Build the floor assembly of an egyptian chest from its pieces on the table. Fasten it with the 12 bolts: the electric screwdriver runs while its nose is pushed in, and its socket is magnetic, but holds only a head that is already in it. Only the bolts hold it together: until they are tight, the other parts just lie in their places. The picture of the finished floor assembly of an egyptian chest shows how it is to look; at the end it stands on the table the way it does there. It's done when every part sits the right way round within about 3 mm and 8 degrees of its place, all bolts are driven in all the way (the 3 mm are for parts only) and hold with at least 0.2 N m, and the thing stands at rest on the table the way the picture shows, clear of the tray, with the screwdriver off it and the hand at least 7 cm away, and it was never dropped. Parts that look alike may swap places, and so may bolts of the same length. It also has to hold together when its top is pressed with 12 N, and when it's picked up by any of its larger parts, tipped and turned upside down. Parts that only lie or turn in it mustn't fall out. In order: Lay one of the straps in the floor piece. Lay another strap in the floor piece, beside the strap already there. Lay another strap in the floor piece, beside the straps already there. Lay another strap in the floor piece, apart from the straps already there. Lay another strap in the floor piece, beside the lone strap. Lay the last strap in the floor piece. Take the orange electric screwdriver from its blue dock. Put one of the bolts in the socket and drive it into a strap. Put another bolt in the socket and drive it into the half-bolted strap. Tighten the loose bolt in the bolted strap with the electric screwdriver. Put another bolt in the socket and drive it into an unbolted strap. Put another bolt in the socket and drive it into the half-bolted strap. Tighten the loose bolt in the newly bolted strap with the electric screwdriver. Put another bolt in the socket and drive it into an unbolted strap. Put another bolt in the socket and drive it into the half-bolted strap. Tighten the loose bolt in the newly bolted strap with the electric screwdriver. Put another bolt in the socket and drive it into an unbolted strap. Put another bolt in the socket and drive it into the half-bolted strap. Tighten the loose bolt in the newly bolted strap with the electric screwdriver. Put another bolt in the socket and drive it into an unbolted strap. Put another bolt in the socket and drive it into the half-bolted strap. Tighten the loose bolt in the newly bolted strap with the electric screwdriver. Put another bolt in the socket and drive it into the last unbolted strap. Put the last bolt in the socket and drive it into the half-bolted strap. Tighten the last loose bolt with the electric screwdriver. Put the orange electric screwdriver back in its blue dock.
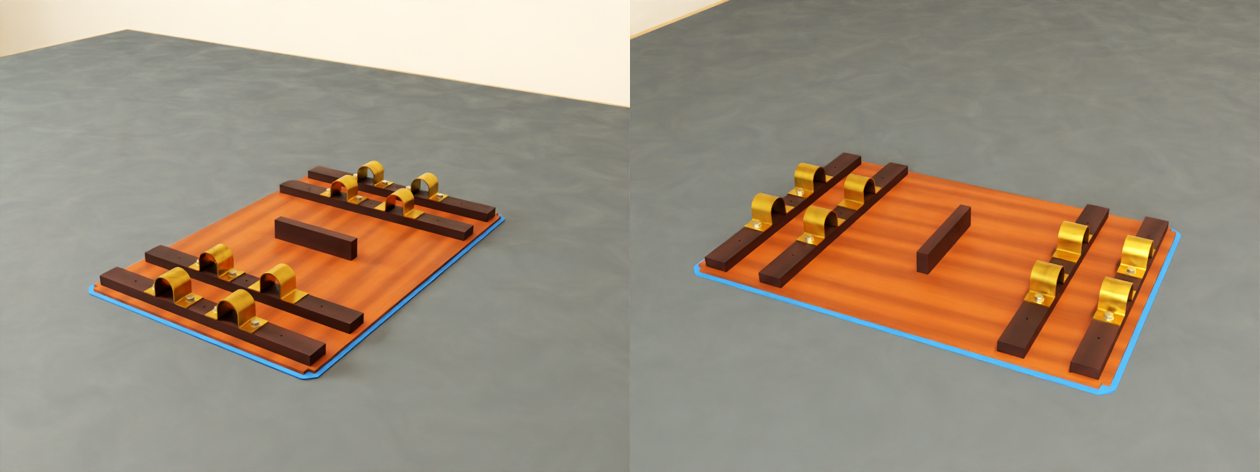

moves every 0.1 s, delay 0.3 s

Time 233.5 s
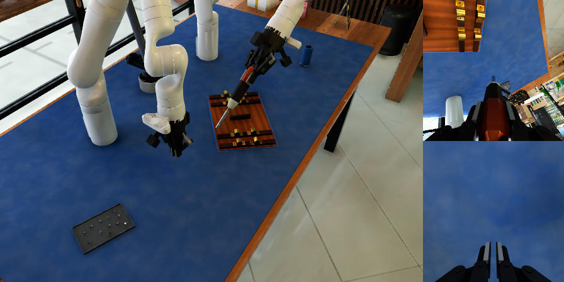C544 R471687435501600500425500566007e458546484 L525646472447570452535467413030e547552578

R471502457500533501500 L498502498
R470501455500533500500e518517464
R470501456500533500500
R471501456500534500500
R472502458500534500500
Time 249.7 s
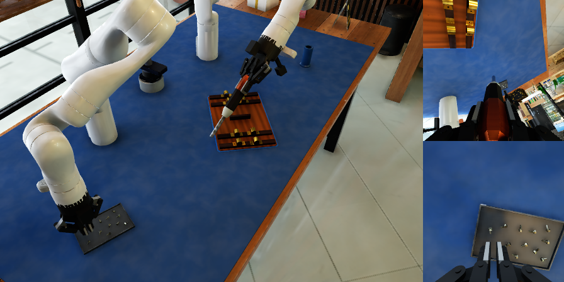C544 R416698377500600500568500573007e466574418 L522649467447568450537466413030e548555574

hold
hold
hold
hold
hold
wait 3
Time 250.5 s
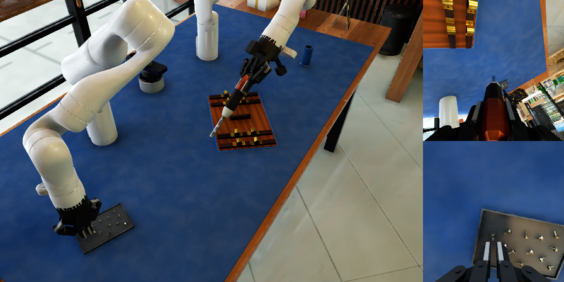C544 R415700377500600500568500573007e465575416 L522649467447568450537466413030e548555574

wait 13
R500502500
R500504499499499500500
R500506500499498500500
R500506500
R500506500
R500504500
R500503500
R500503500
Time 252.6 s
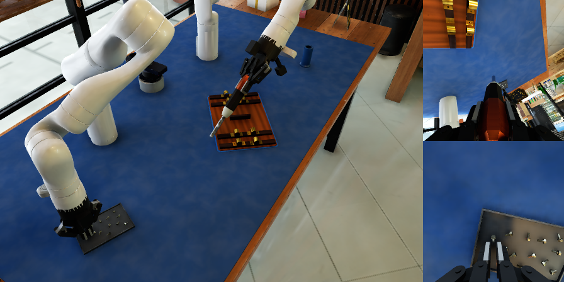C544 R415702376500600499567500575007e465576416 L522649467447568450537466413030e548555574

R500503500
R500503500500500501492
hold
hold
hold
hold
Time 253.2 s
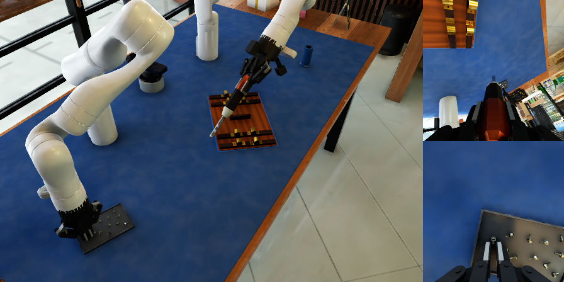C544 R416703376500600499567500575008e465576415 L522649467447568450537466413030e548555574

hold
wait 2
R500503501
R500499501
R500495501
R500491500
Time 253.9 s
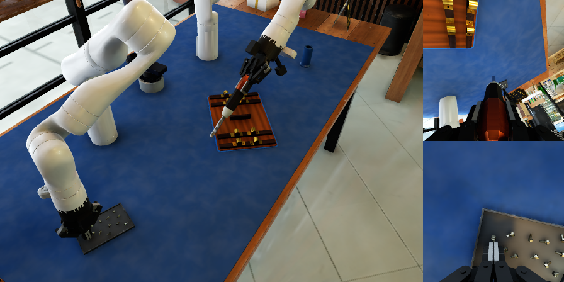C544 R415703376499600499567501575000e466576415 L522649467447568450537466413030e548555574

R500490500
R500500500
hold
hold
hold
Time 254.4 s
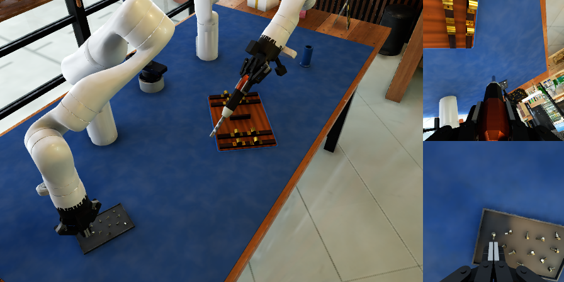C544 R415700376500600499567501575000e465574417 L522649467447568450537466413030e548555574

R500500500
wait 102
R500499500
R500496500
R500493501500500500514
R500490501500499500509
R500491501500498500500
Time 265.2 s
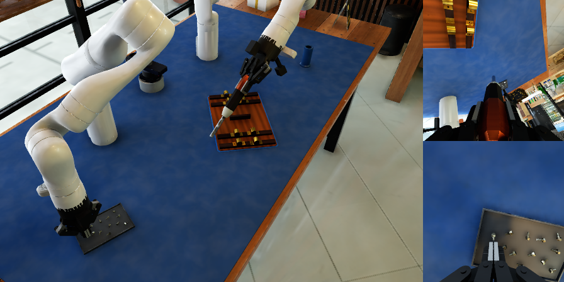C544 R415701376499600499567501575000e465575416 L522649467447568450537466413030e548555574

R500494500
R500500501501498500500
R499505501
R499508501
R499507500
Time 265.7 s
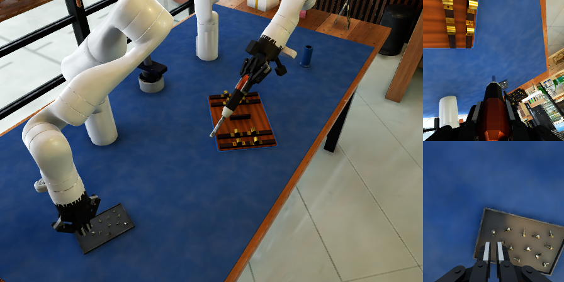C544 R415697377500600499565501576008e465572419 L522649467447568450537466413030e548555574

R500505500
hold
hold
hold
hold
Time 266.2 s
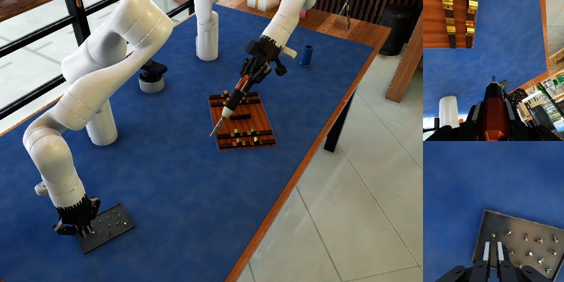C544 R415700377500600500564500577008e465574417 L522649467447568450537466413030e548555574

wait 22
R500502500500499500500
R500504500500498500500
R499505500500498500500
R500505500
R500506500
R500506500
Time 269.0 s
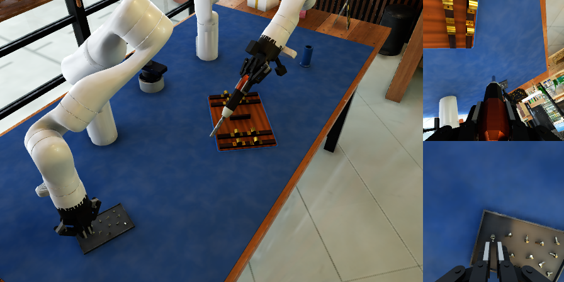C544 R415701377499600500563500578008e465574416 L522649467447568450537466413030e548555574

R500504500
R501504500500499500500
hold
R500503501500500500492
hold
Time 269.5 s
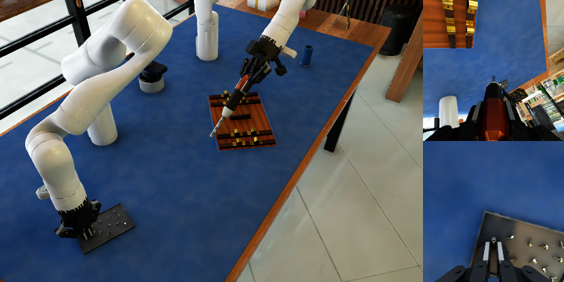C544 R415703377500600500562500578008e464575415 L522649467447568450537466413030e548555574

hold
hold
hold
hold
hold
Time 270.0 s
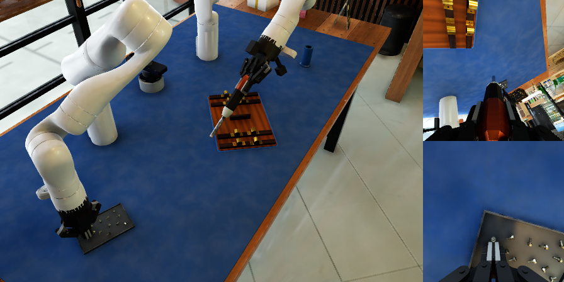C544 R415703377500600499562500578000e464575415 L522649467447568450537466413030e548555574

R500501502
R500496501
R500492501
R500490499
R500502500
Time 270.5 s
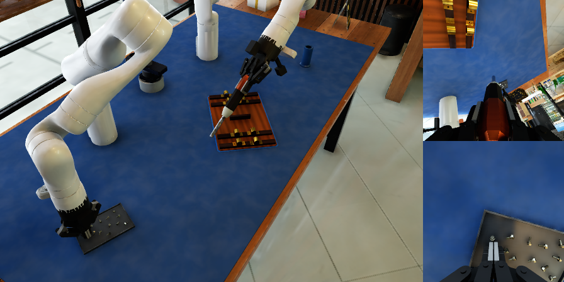C544 R415703377500600500562500578000e464575415 L522649467447568450537466413030e548555574

R500506500
hold
hold
hold
hold
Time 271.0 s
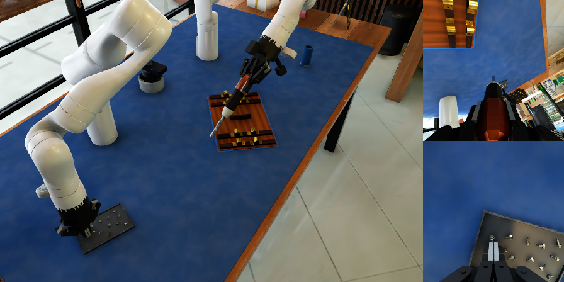C544 R415702377500600500562500578000e464574416 L522649467447568450537466413030e548555574

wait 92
R500498500500501500500
R501496500500502500514
R502493500500505500509
R503491500500509500500
R503489500500514500500
R505490500500517500500
R505491499500520500500
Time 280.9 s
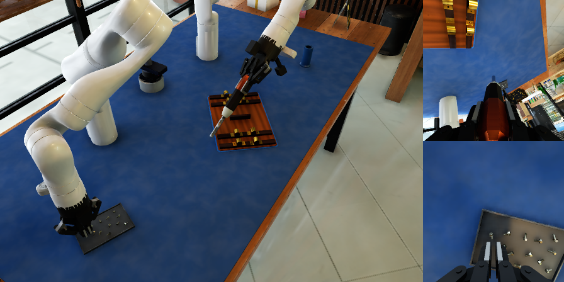C544 R415700377500600500566500575010e464573417 L522649467447568450537466413030e548555574

R507493499500521500500
R506494500501522500500
R506496500501521500500
R505498499500521500500
R506500499500522500500e511512501
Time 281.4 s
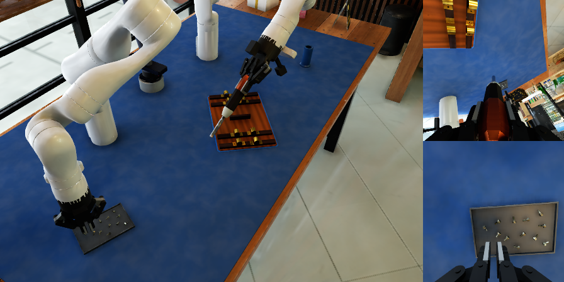C544 R418695377499600499588501548008e468574421 L522649467447568450537466413030e548555574

R506502499500522500500
R505505500500520500500
R505507500500517499500
R504509500500513499500
R503510500500509500500
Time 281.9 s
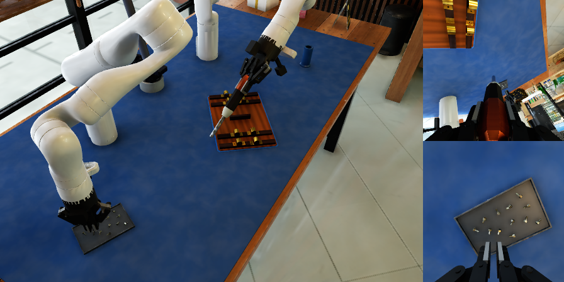C544 R421695377499600500599501510008e474579423 L522649467447568450537466413030e548555574

R502509500500505500500
R501507500500502500500
R500504499
R500502500
hold
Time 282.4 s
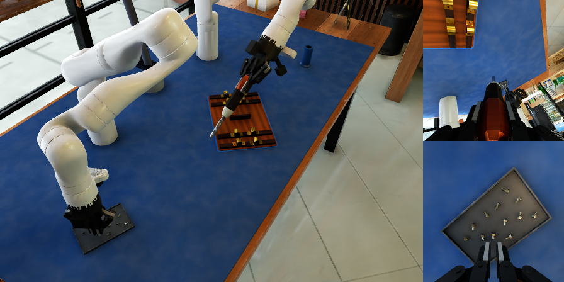C544 R423699377499600500600501492008e477584421 L522649467447568450537466413030e548555574

hold
R500500500
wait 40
R500502500
R500504500
R500506500
R500506500
R500507500
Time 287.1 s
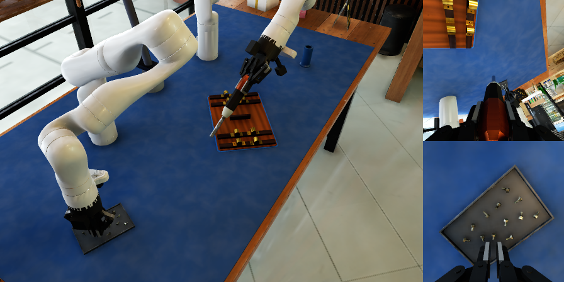C544 R423700376500600500600500492008e477584421 L522649467447568450537466413030e548555574

R500506501
R500504501
hold
R499501500500500500497
hold
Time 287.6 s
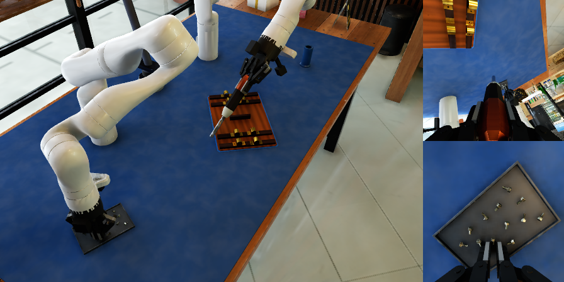C544 R423704376499600500600501492008e478586419 L522649467447568450537466413030e548555574

hold
hold
hold
hold
hold
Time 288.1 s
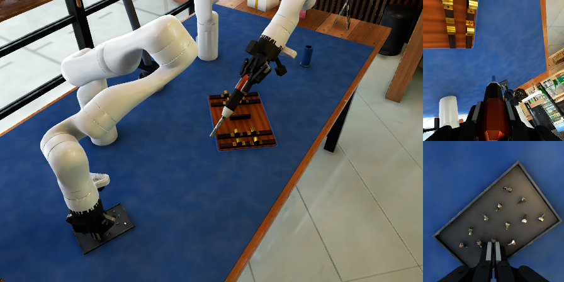C544 R423704376499600500600501492002e477586419 L522649467447568450537466413030e548555574

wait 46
R501500501
R501496501
R501491501
R500488500e500495505
R500491500
R500495500
hold
hold
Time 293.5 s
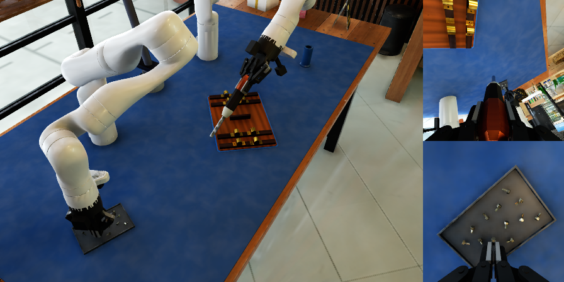C544 R423701377499600500600501492002e477585421 L522649467447568450537466413030e548555574

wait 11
R501499500
R502497500500498499500
R503494501500494499500
R504492503501490499500
R508491506501484498500
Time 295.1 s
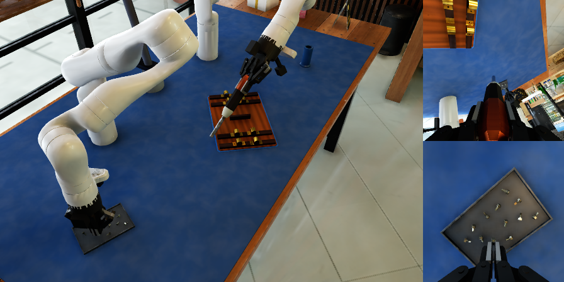C544 R423699377499600500600501492002e478584422 L522649467447568450537466413030e548555574

R510491508501478497500
R511492510502473497500
R512493511502470497500
R513493510501469496500e492484509
R513493510501470496500
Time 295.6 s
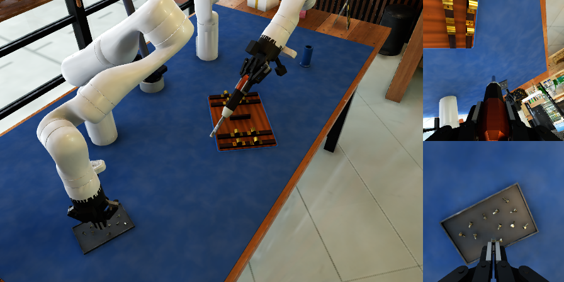C544 R427695380503600502598497520002e475578424 L522649467446568450537466413030e548555574

R513493510501470496500
R514494511500470495500
R513494511500470495500
R513495512500470495500
R513495511499469494500
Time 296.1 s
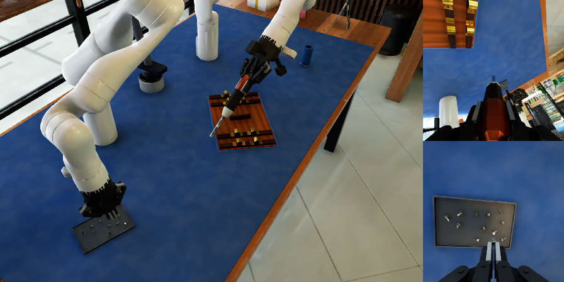C544 R433691385508599507571490569002e470569429 L522649467446568450537466413030e549555574

R512495511499470494500
R512494511499470494500e488487506
R513494511499470493500
R513495511498470493500
R512496511497470493500
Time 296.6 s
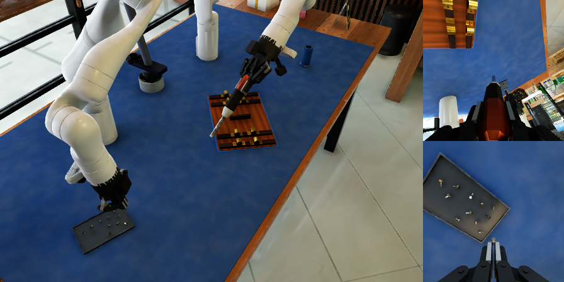C544 R440689391513598512522486596002e462560433 L522649467447568450537466413030e548555574

R513497512497470492500
R512497511497471492500
R513496511497471492500e490492503
R514496510496471492500
R514496511496471491500
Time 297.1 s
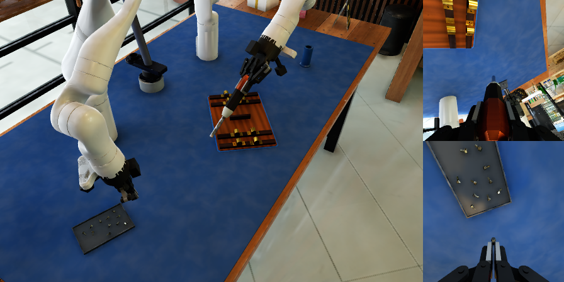C544 R447687397518597516466491594002e455554435 L522649467447568450537466413030e548555574

R513496512496471491500
R512496511496471491500
R513496510495471490500
R513497510495472490500
R513498512495472490500
